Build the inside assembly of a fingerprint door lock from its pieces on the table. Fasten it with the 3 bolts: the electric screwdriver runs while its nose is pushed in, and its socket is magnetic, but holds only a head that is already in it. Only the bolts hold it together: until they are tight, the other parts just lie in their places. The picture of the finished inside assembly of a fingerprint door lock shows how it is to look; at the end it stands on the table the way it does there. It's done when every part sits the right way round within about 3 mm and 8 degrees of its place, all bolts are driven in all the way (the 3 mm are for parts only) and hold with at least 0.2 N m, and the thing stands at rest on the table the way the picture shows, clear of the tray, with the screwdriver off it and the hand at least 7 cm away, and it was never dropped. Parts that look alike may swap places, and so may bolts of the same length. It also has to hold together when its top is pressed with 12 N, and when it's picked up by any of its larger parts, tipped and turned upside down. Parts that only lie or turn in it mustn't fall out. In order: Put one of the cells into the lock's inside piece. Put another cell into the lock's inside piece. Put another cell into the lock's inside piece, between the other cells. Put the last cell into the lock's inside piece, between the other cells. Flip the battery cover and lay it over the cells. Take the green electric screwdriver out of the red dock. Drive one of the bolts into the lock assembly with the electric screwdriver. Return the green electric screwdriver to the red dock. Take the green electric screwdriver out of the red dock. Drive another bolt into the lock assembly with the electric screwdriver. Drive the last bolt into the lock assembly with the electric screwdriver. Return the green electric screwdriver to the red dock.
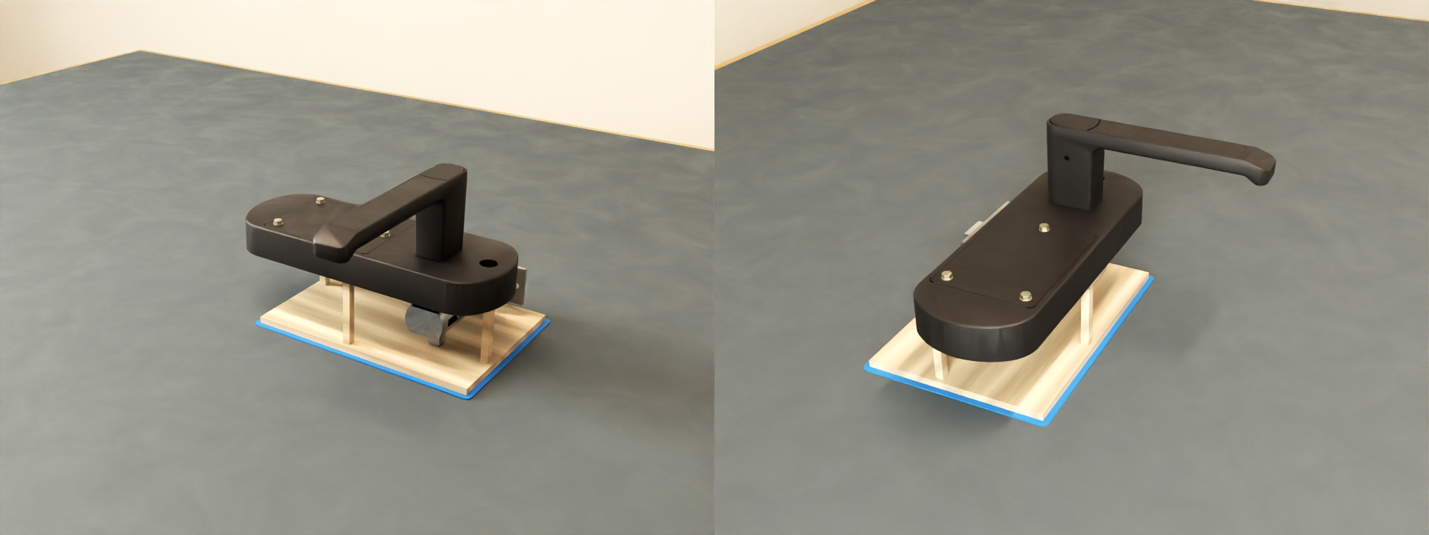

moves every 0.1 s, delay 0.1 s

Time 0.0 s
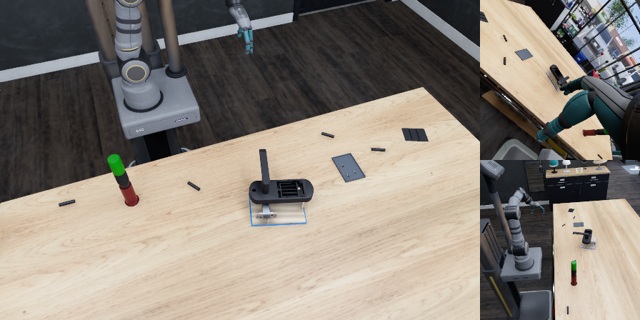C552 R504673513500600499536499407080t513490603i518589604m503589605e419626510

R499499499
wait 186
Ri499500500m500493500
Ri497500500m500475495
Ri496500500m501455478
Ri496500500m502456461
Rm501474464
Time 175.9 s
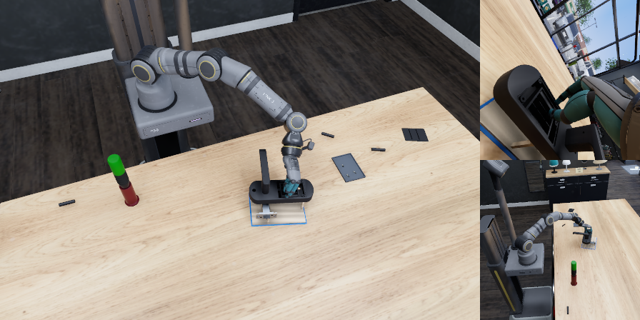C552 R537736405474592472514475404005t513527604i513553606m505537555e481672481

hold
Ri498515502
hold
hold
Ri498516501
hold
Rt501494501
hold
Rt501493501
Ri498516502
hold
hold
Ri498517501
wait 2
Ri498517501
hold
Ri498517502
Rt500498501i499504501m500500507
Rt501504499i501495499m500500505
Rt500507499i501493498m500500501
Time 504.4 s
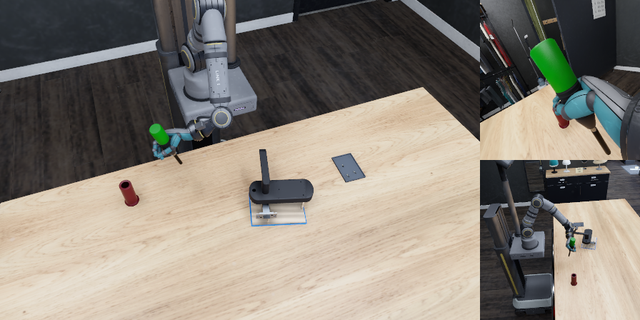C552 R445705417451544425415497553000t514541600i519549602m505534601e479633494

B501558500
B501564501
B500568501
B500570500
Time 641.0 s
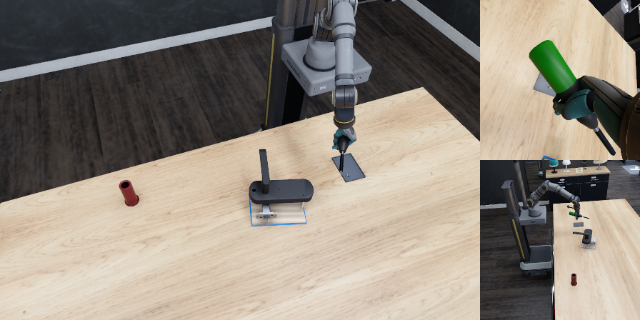C552 R581728444461592500590539483000t514542600i519549603m505535601e581645520

R500491485497528485500
R499491484497528485500
R498490482498528484500
R497489481498528484500
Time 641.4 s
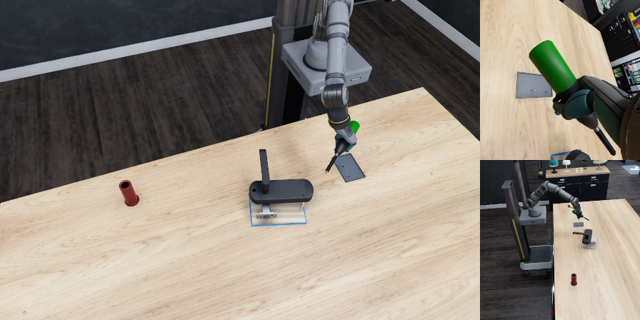C552 R582726440479597508584522451000t514542600i519549603m505535601e578646520

R495488480498528484500
R493487479498528484500
R491486478498527483500
R490486477497527482500
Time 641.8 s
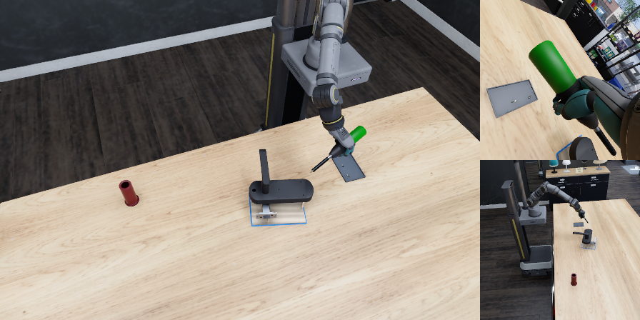C552 R581723433501600509566507425000t514542600i519549603m505535601e575647519

R488486476497527482500
R486485476497527482500
R484484475498527482500
R482484475498526482500
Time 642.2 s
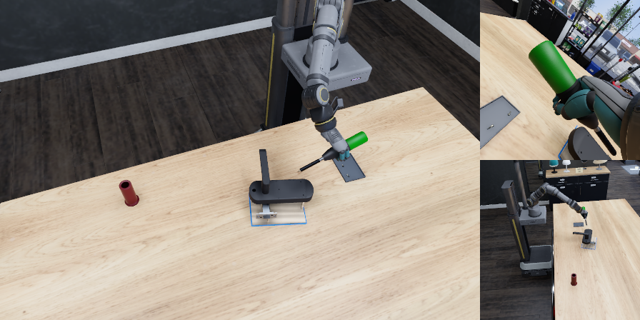C552 R578718425524597503537493408000t514542600i519549603m505535601e571648519

R480483475497526481500
R478483476497526481500
R476483476497525480500
R474483476497525480500
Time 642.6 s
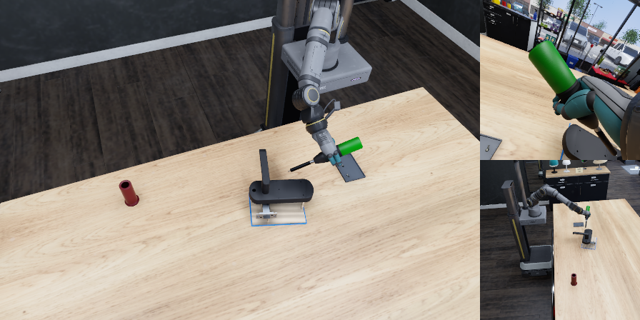C552 R572713417544589489504486401000t514542600i519549603m505535601e568650518

R471483476496525480500
R468484477496525480500
R466485478495524480500
R464487479495523480500
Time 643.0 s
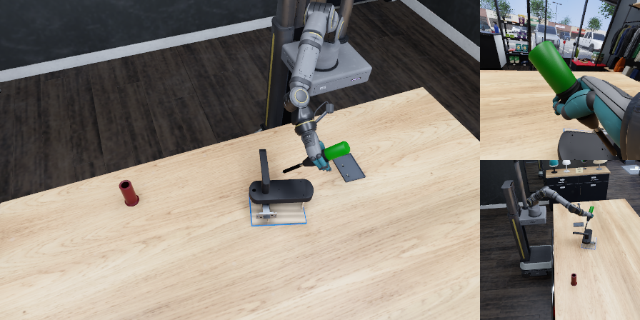C552 R563707408559575471471486405000t514542600i519549603m505534601e565654517

R465491481496521481500
R469496485496518484500
R476503490497514488500
R484508494498509493500
